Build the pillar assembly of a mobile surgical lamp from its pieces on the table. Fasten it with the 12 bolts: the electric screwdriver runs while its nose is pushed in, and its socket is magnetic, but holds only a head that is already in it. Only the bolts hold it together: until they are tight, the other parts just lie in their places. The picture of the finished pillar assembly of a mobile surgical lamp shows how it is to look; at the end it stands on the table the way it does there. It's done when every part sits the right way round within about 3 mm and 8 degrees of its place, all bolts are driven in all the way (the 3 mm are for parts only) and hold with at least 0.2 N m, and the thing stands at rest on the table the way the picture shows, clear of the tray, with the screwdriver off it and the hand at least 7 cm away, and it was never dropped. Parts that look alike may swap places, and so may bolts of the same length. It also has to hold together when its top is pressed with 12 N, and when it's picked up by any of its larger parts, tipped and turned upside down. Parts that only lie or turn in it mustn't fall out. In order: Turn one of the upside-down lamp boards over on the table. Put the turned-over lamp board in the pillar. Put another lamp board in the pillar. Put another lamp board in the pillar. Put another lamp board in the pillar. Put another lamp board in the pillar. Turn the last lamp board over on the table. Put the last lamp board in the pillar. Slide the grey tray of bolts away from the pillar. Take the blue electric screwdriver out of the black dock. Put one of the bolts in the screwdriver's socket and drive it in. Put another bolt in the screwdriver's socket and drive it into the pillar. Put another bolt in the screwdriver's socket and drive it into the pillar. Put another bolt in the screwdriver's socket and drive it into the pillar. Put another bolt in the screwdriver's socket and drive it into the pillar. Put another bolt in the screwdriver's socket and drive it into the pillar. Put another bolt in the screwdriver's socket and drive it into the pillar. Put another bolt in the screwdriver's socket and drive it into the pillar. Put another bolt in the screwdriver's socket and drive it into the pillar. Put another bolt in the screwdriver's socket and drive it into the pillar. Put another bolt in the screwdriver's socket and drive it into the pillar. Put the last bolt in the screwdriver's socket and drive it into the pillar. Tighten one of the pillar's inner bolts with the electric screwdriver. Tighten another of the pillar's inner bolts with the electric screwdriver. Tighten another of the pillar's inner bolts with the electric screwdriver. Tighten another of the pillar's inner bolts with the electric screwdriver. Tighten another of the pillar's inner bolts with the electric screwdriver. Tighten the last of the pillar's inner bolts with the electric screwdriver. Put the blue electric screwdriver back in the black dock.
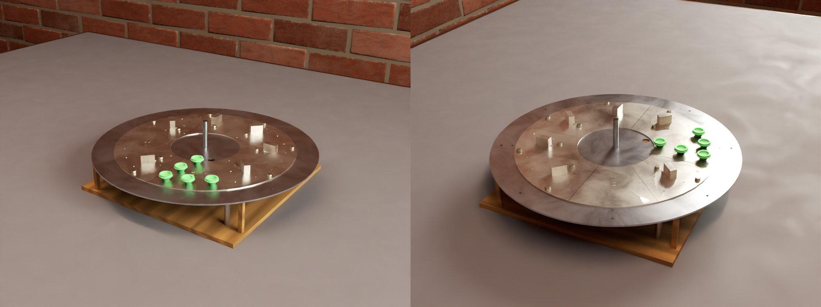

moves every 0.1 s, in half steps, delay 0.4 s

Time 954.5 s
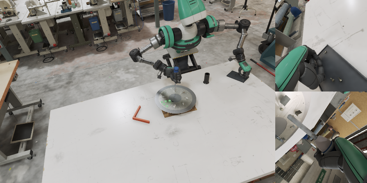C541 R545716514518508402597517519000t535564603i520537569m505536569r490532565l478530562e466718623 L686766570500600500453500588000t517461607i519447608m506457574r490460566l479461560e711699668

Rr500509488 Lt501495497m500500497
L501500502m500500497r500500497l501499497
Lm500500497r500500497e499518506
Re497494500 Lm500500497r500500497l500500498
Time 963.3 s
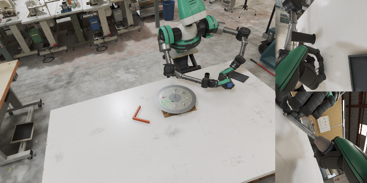C541 R650756523568559456573445540000t535564603i520537569m505536569r491532565l479530562e540742589 L644766556489585448598501481000t517461606i521451606m506455563r490457556l478458551e705708648

R504500507l500509486
R501500507
R500498503
R502494499
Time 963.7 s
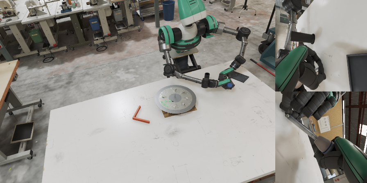C541 R650756523568559456573445540000t535564603i520537569m505536569r491532565l479530562e540742590 L644766556490585448598500481000t518460605i520450606m506455563r490457556l478458551e705708648

R500492497
R497492497
R496490495
R496492495
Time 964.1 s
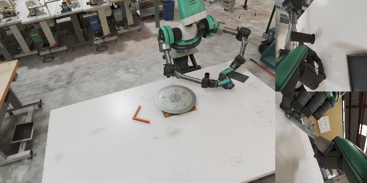C541 R650756523568559456573445540000t535564603i520537569m505536569r491532565l479530562e540742590 L644766556490585448598500481000t518460605i520450606m506455563r490457556l478458551e705708648

Rr499509488 L499502498
R497498497
hold
hold
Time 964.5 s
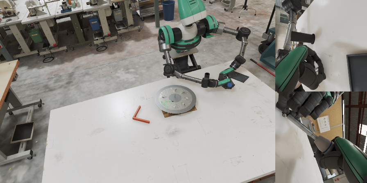C541 R650755522568559456573445540000t535564603i520537569m505536569r491532565l479530562e540742589 L644766556490585448598500481000t518460605i520450606m506455563r490457556l478458551e705708648

hold
hold
Rl499509486
R497496497r499509487
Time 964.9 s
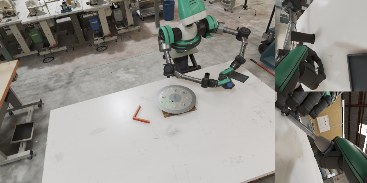C541 R649755522568559456573445539000t535564603i520537569m505536569r491532565l479530562e539742589 L644766556490585448598500481000t518460606i520450606m506455563r490457556l478458551e705708648

R498494494l500509486
R498492494
R499494496i500507488
hold
R500498500
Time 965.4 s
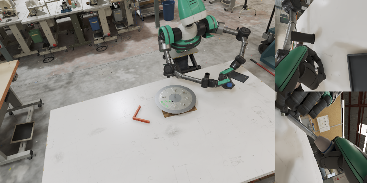C541 R649754521568558455574445539000t535564603i520537569m505536569r491532565l479530562e539741589 L644766556490585448598500481000t518460606i520450606m506455563r490457556l478458551e705708648

Ri501507488
hold
hold
hold
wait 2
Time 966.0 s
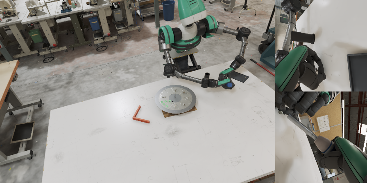C541 R649754521568559455574445539000t535564603i520537569m505536569r491532565l479530562e540741589 L644766556490585448598500481000t518460606i520450606m506455563r490457556l478458551e705708648

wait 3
R497494497
R496484483 Lt500498498i500500499m500500502r500501502l500501501
R486470467498500501500 Lt500502500i499494501m500501507r500501503l501502505
R468452464493502504500 Lt500505501i499491502m500501507r500501506l501501505
R448438468485504507500 Lt500506501i499491502r500501505l500501504
R435432471478504508500m501508490e439480480 Li499492502m500500502
R427432475475504508500 Lt500504501i499494502m500500502r500500502l500500502
R425436487471506511500 Li499495502m500500502r500500502l500500502
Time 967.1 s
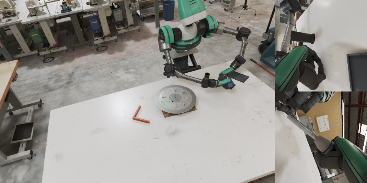C541 R648751517568558455574445540000t535564603i520537569m505536569r491532565l479530562e541739587 L644766556490585448598500481000t518460605i519449606m506456565r490458558l478459553e705708648

R420440501465508514500 L500498500m500500502r500500502
R415448516459508513500 L500484500t501499500i500500501m500500502r500501502l501501501
R411450521455508514500m500507489e400488523 L497470497504500499500t501496499i501504499m500501500r500500499l501501499
R412452526453510515500i502507488 L497458484517500496500t501493497i501507497m500500497r500500497l501500497
